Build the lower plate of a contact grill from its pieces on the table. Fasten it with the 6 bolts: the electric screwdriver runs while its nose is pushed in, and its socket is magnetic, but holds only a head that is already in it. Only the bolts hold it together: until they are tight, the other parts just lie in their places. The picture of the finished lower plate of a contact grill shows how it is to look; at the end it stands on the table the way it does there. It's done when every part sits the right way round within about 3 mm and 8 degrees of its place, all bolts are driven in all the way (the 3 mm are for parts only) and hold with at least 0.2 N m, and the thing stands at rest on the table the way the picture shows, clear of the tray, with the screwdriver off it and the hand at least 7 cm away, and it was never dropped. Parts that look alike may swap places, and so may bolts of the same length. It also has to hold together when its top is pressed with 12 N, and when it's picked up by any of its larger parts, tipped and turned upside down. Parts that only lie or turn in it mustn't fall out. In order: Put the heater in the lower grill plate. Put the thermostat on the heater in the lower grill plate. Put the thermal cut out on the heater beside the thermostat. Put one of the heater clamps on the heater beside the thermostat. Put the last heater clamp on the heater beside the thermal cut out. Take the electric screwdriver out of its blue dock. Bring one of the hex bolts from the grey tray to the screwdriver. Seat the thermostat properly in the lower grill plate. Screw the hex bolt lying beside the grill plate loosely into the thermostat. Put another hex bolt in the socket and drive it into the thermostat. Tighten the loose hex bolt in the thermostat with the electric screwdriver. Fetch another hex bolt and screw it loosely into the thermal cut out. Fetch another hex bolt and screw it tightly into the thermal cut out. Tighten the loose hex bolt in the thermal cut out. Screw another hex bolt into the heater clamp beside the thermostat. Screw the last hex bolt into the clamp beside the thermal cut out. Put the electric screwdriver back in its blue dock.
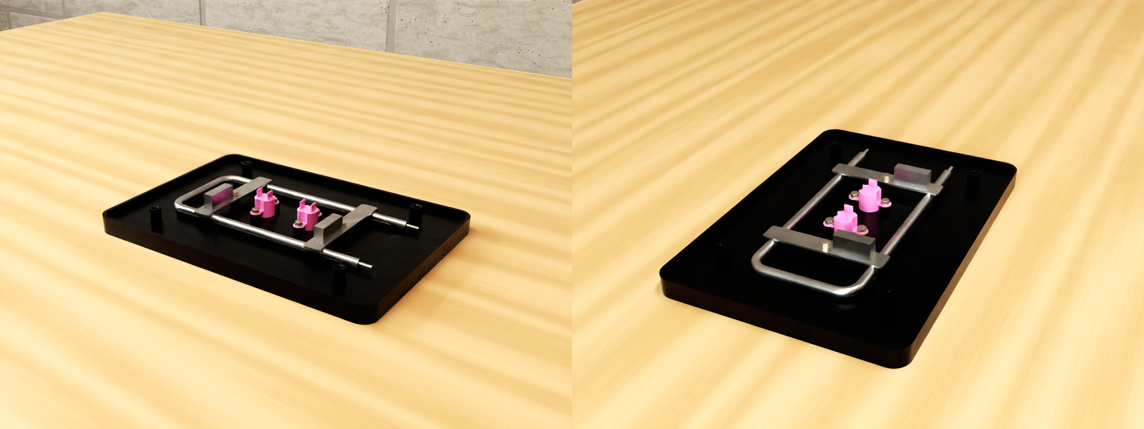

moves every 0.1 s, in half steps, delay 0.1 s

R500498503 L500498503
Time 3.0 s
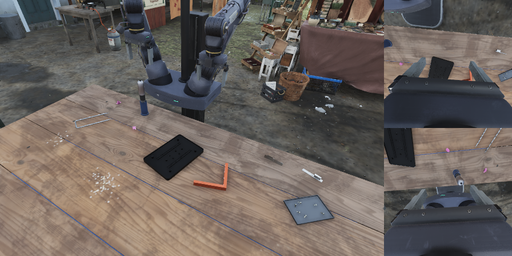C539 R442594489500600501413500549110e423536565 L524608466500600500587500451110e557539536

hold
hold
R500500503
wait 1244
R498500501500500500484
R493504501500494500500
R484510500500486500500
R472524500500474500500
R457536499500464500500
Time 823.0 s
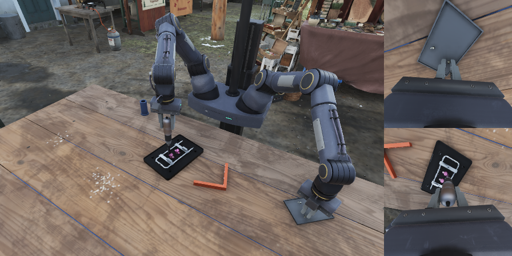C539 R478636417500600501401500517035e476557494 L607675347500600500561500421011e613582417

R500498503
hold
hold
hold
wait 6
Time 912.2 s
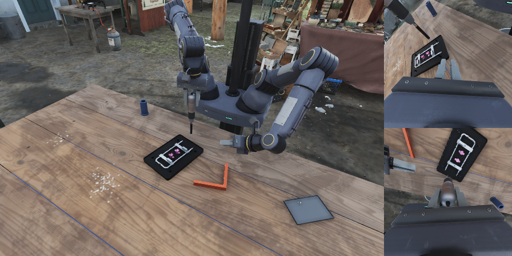C539 R500619432500600501401500517035e484545508 L539656416436555553576556533011e611567425

R459540482 L575516443437546511500
R474538491 L579514442438550510500
R486536499 L577512443441552508500
R494530502 L578512440443556506500
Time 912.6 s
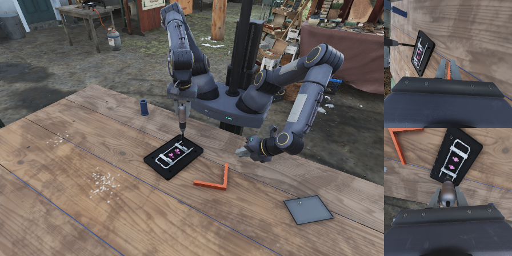C539 R493628428500600501401500517035e481548504 L555659403447572545572566479011e616566428

R497522503 L576510439444560505500
R500514503 L578510437447562502500
R500506503 L575510437450562500500
L575510437453564497500
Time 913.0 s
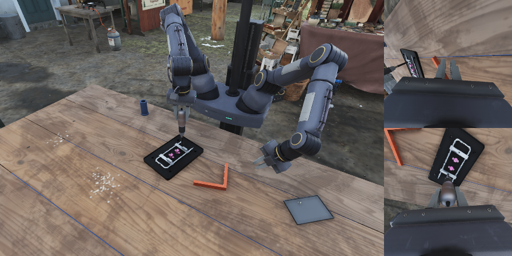C539 R492633428500600501401500517035e480550502 L571662390462586533549549428011e620566429

L571508438456566495500
L572506440460568492500
L575506440461570491500
L576506439465570490500
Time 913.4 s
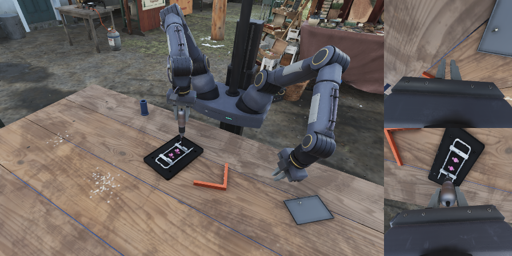C539 R492633428500600501401500517035e480550502 L587664377478596520508522403011e623567428

L578506440470570486500
L569514445473564483500
L563522450479558484500
L549532465484544487500
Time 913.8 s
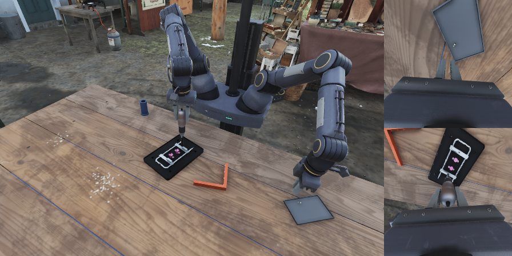C539 R492633428500600501401500517035e480550502 L602667364494600506462503408011e625570427

L532538476489532491500
L517534489493516495500
L506526498497506497500
L500512503
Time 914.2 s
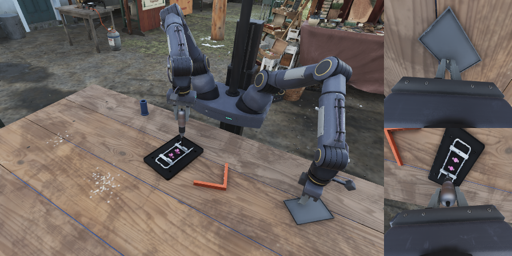C539 R492633428500600501401500517035e480550502 L608674359500600501445500417011e626575424

hold
hold
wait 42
R497500503
hold
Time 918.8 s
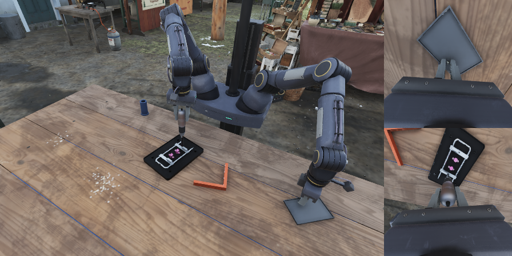C539 R492633428500600501401500517035e480550502 L608675359500600501445501417011e625575424

R497500503
hold
R500500503
R500502503
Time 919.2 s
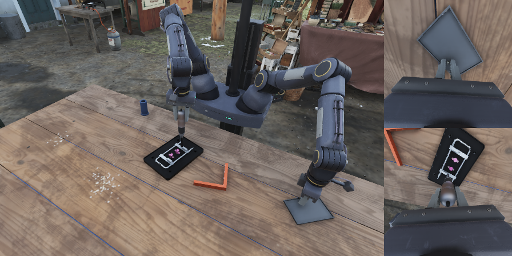C539 R492633428500600501401500517035e480550502 L608675359500600501445501417011e625575424

R500504503
R498502501
R498500501
hold
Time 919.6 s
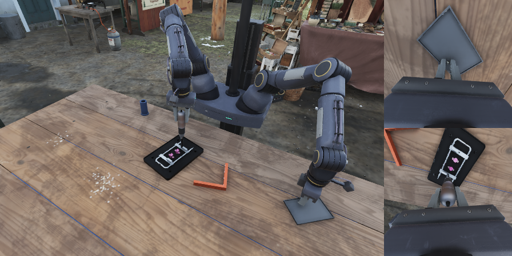C539 R492635428500600501401500517035e480550502 L608675359500600501445501417011e625575424

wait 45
R500496506
hold
R498498504
R497500503
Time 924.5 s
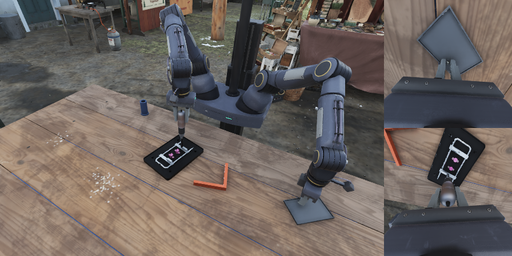C539 R492635428500600501401500517035e480550502 L608675359500600501445501417011e625575424

hold
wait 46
R503498503
R504498502
R506498500
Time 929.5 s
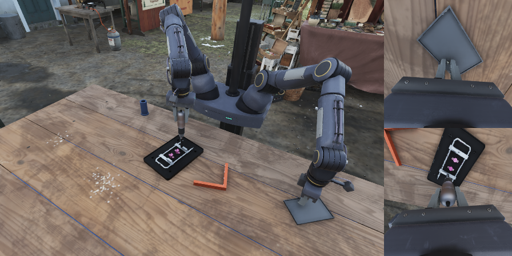C539 R492635428500600501401500517035e480550502 L608675359500600501445501417011e625575424

hold
R500498503
R495498504
hold
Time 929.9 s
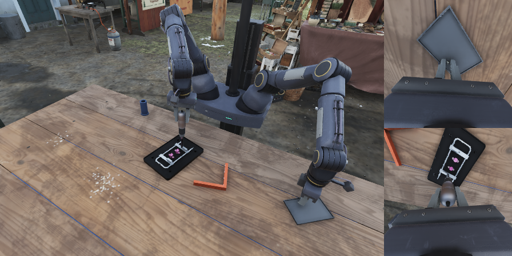C539 R492635428499600501401499517035e480550501 L608675359500600501445501417011e625575424

hold
hold
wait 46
R497500503
R498502501
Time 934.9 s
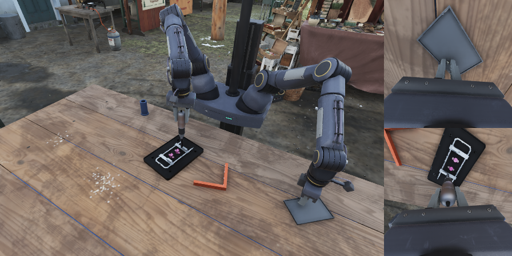C539 R492635428500600501401500517035e480550502 L608675359500600501445501417011e625575424

R500504503
R500506503
hold
hold
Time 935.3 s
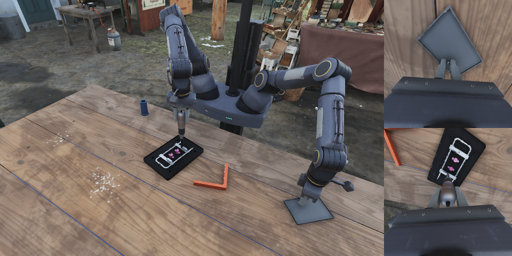C539 R492635428500600501401500517035e480550502 L608675359500600500445501417011e625575424

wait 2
R498504504
R498506504
hold
R500506503e492506496
hold
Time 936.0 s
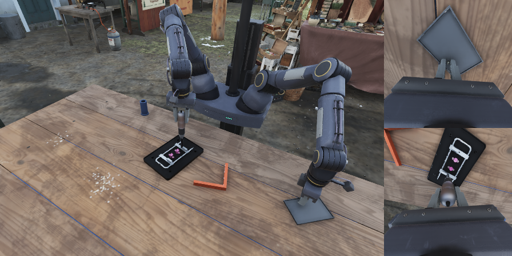C539 R492636428500600501401500517035e479550502 L608675359500600500445501417011e625576424

hold
R497506503
hold
R497508503
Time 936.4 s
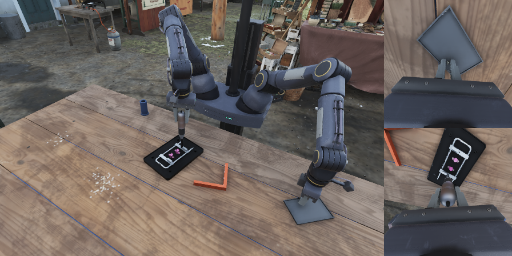C539 R492636428500600501401500517035e479551501 L608675359500600500445501417011e625576424

R498508504
hold
hold
hold
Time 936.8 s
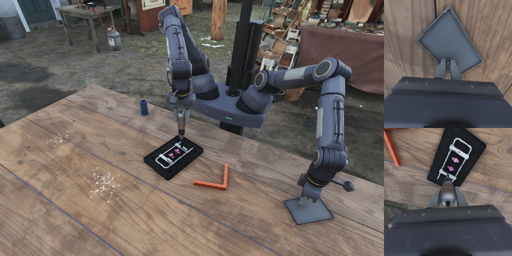C539 R492636428501600501401500517035e479551501 L608675359500600500445501417011e625576424

hold
hold
hold
hold
